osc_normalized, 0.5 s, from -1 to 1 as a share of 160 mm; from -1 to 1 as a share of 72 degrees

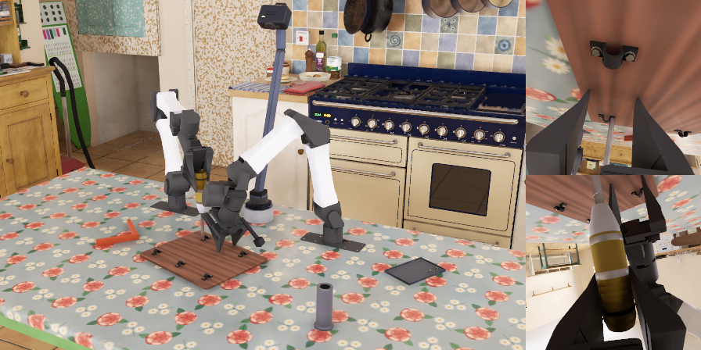R 259 -50 944, 53 69 -50, -79 61 -1, 36. L 282 50 784, -20 -49 -85, 94 -35 -2, 55. Camera 1764 1012 1600, -83 -47 -32, -49 87 -1

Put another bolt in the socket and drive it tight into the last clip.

[0.017, 0.028, 0.257, 0.032, -0.016, -0.002, 0.32, 0.000, 0.000, 0.000, 0.000, 0.000, 0.000, -0.48]
